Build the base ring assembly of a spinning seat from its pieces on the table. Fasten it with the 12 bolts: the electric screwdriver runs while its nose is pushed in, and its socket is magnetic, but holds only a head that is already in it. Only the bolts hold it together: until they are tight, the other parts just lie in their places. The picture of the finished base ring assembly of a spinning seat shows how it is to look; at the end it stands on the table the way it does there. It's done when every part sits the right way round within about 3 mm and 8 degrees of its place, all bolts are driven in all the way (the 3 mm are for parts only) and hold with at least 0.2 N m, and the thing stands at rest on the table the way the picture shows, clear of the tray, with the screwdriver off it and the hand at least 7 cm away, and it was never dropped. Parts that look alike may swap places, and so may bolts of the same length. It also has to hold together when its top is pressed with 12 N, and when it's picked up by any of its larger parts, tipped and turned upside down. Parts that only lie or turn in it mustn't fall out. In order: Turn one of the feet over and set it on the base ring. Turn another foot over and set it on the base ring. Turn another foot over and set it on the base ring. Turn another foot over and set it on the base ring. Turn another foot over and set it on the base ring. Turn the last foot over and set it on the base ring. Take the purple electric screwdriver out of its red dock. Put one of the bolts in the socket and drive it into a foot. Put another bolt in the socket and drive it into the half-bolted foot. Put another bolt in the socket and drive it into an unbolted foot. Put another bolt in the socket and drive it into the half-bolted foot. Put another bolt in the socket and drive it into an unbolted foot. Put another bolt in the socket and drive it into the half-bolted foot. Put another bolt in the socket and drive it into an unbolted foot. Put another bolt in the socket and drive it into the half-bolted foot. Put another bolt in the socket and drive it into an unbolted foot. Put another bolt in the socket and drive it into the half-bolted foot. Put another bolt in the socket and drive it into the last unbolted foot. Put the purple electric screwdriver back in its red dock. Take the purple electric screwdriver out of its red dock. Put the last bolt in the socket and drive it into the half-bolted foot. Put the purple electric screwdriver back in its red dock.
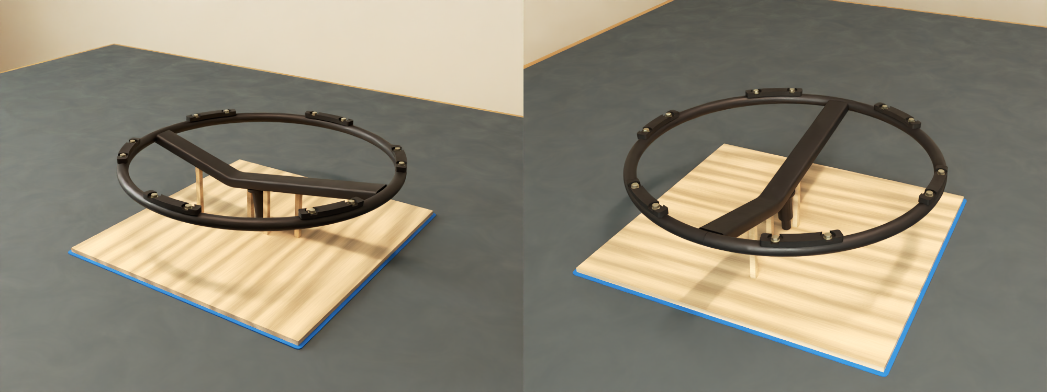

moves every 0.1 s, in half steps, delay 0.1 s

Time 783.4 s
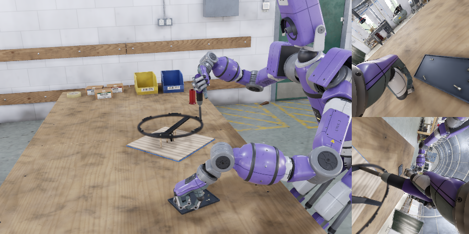C519 R511599633420542457550506414000t566595579i521540586m505531573r489525555e598605692 L504657481499600499599501489000t517460606i519450607m507455563r490457556e602619477

hold
hold
hold
hold
hold
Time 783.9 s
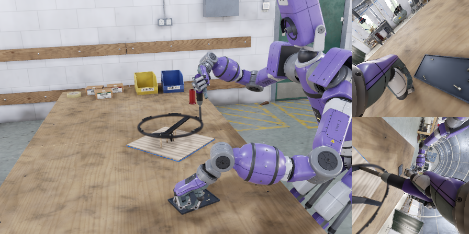C519 R511599633420542457550506414000t566595579i521540586m505531573r489525555e598605692 L504657481499600499599501489000t517460606i519450607m507455563r490457556e602619477

hold
hold
hold
R499508502
hold
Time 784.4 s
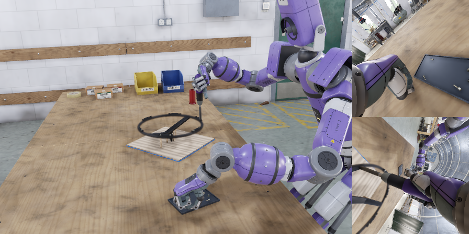C519 R511599633420542457550506414000t566595579i521540586m505531573r489525555e598605692 L504657481499600499599501489000t517460606i519450607m507455563r490457556e602619477

Rm500502491
R498506499
hold
hold
hold
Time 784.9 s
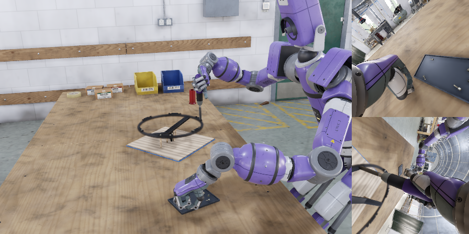C519 R511599633420542457550506414000t566595579i521539586m505531573r489525555e598605692 L504657481499600499599501489000t517460606i519450607m507455563r490457556e602619477

hold
hold
hold
hold
hold
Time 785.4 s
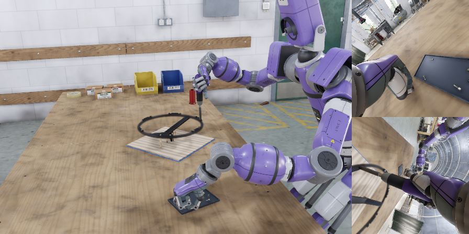C519 R511599633420542457550506414000t566595579i521539586m505531573r489525555e598605692 L504657481499600499599501489000t517460606i519450607m507455563r490457556e602619477

R497506500
Ri500498492
R496508499
hold
hold
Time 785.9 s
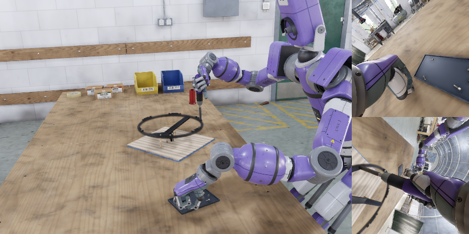C519 R511599633420542456550506414000t566595579i521539585m504531573r488525555e598605692 L504657481499600499599501489000t517460606i519450607m507455563r490457556e602619477

hold
hold
hold
hold
hold
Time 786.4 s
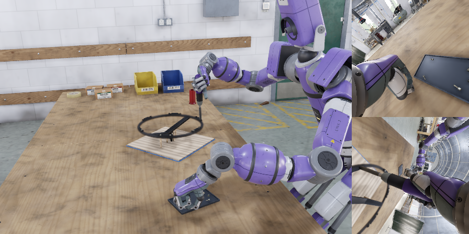C519 R511599633420542457550506414000t566595579i521539585m504531573r488525555e598605692 L504657481499600499599501489000t517460606i519450607m507455563r490457556e602619477

hold
hold
hold
hold
hold
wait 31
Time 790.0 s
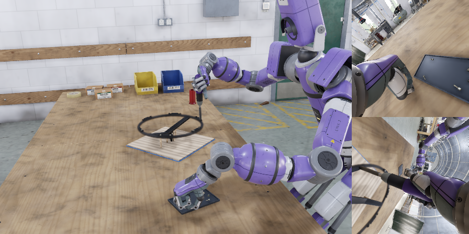C519 R511599633420542457550506414000t566595579i521539585m504531573r488525555e598605692 L504657481499600499599501489000t517460606i519450607m507455563r490457556e602619477

hold
hold
hold
hold
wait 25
R498504499 L500502506500492500500
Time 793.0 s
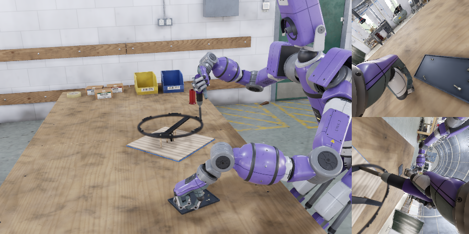C519 R511599633420542457550506414000t566595579i521539585m504531573r488525555e598605692 L504657481499600499599501489000t517460606i519450607m507455563r490457556e602619477

R497500500 L504504514500482500500
R499496502 L507510522501472498500
R500494500 L507512528501464498500
R500490500 L506516524501468498500
R500482500 L502516515500480500500
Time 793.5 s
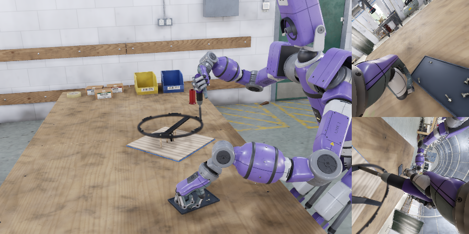C519 R511598633420542456550506414000t566595579i521539585m505531573r489525555e598605692 L506659486500600500599500513000t517460606i519450607m507455563r490457556e603623481

R500468500 L501516508
R500462500 L499514504
R499462502 L498512509
R500468500 L498508514
R500480500 L498506520
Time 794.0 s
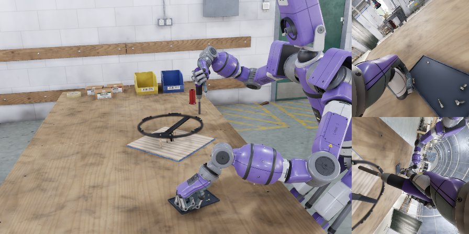C519 R510590633420541456550506414000t566595579i521539585m505531573r489525554e596601693 L505662488499600500599501516000t517460606i519450607m507455563r490457556e603625483

L498504520
L497500519
L495498517
L498494511
L499486504
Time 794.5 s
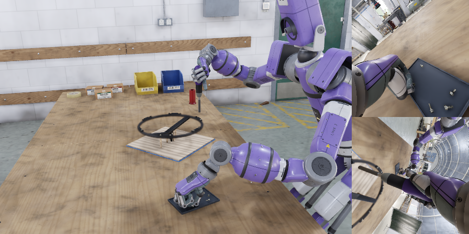C519 R510589633420541456550506414000t566595579i521539585m505531573r489525554e595601693 L504662493500600500599500516000t517460606i519450607m507455563r490457556e602626485

L502476494
L505470483
L506472478
L503478479
L502488486
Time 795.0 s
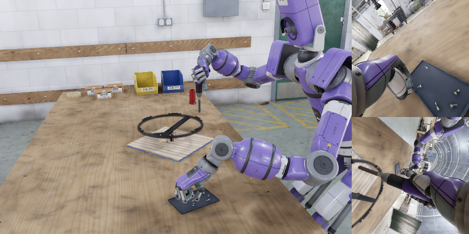C519 R510589633420541456550506414000t566595579i521539585m505531573r489525554e595601693 L505656489499600500599501516000t517460606i519450607m507455563r490457556e602624482

hold
hold
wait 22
L502502501503500500500i502510493
L502504504513502501500t501494496i501503496m500501503r500501504
L506510508526506501500t500502499i499494499m500501507r500503507
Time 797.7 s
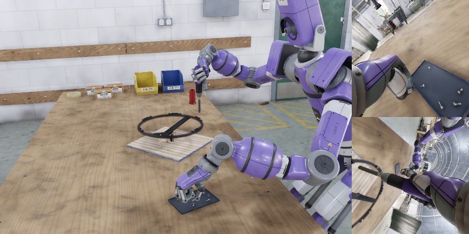C519 R510589633420541456550506414000t566595579i521539585m505531573r489525554e595601693 L505655489500600501599500516000t517460606i519450607m507455563r490457556e602623482

L511516512541512504500t500507501i498490501m500502508r500501506
L514520515551514505500t500507501m500500505r500501506
L512518513549512505500r500500504
L509518511536508505500m500500502r500501503
L506520505520504502500m499500502
